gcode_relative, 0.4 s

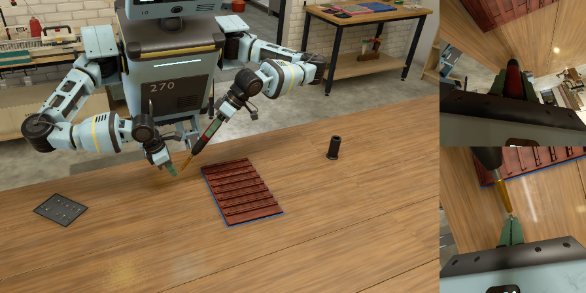R 391 -97 827, 3 40 -92, 100 -8 0, 2. L 402 35 966, -5 -61 -79, 82 -47 31, 30. Base. Camera 1350 -306 1604, -76 30 -57, 36 93 1

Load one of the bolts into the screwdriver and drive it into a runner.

T1 G91 G1 X0.7 Y10.2 Z1.5 A0.0 B0.0 C0.0 S0.0
T2 G91 G1 X0.0 Y0.0 Z0.0 A0.0 B0.0 C0.0 S0.3
